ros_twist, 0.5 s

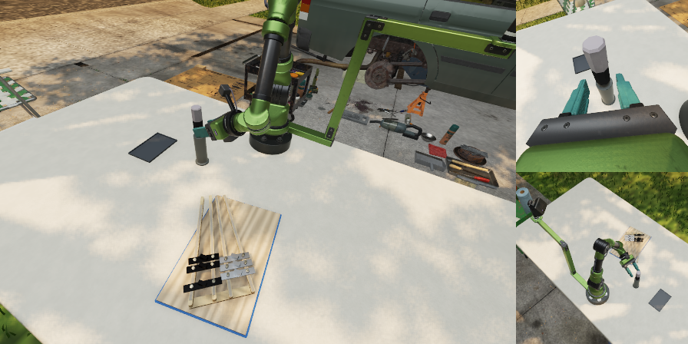R 250 -121 154, -12 -85 -50, -99 14 0, 50. Camera 721 275 562, -66 -29 -69, -47 88 8

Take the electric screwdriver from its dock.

twist: {linear: {x: -0.008, y: -0.047, z: -0.001}, angular: {x: 0.00, y: 0.00, z: 0.00}}
gripper: {position: 0.050}
